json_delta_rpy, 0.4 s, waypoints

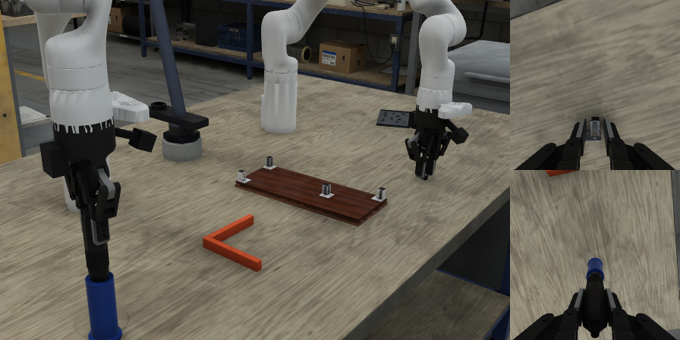R 439 -587 187, 0 1 -100, 98 -21 0, 28. L 541 254 34, -1 0 -100, -31 -95 0, 25. Camera 1074 -1027 571, -58 72 -38, 77 63 1

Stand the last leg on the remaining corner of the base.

{"right": {"position": {"x": 0.0, "y": -0.1, "z": 0.9}, "grip": 0.00}, "left": {"position": {"x": 0.6, "y": 0.1, "z": -7.9}, "rotation": {"roll": 0.0, "pitch": -0.1, "yaw": 0.0}, "grip": 0.00}}
